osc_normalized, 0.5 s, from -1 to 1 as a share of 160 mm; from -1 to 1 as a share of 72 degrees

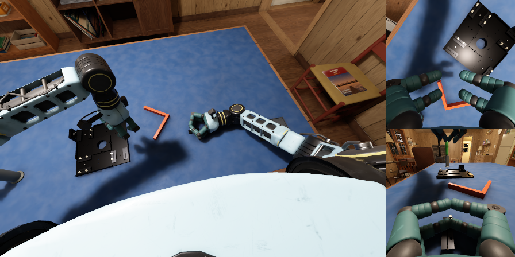R 396 -55 791, -1 99 -16, 100 1 0, 0, tips 19 -5 108, 19 6 108, -19 4 108, -19 -5 108. L 380 175 911, -14 16 -98, 76 65 0, 25, tips 19 21 109, 19 -21 109, -19 -22 109, -19 21 109. Base. Camera 114 -14 1371, 43 -10 -90, -22 -97 0

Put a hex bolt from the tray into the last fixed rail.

[0.000, 0.000, 0.000, 0.000, 0.000, 0.000, 0.84, 0.000, -0.078, 0.032, 0.000, 0.094, 0.044, 0.000, 0.100, 0.044, 0.000, -0.090, 0.045, 0.000, 0.000, 0.000, 0.000, 0.000, 0.000, 0.55, 0.000, 0.000, 0.000, 0.000, 0.000, 0.000, 0.000, 0.000, 0.000, 0.000, 0.000, 0.000, 0.000, 0.000, 0.000]
